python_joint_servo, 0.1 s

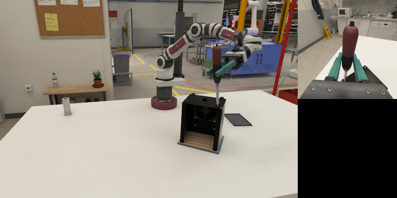R joints -28 46 61 -102 108 -101, 538 34 334, 35 -86 -37, -94 -34 -10, 31. Camera 1206 -345 497, -92 19 -34, 20 98 -1
arm.servo_j([-0.491, 0.805, 1.059, -1.779, 1.893, -1.763])
arm.gripper.move(0.031)

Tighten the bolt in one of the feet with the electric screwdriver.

arm.servo_j([-0.491, 0.804, 1.058, -1.780, 1.894, -1.765])
arm.gripper.move(0.000)
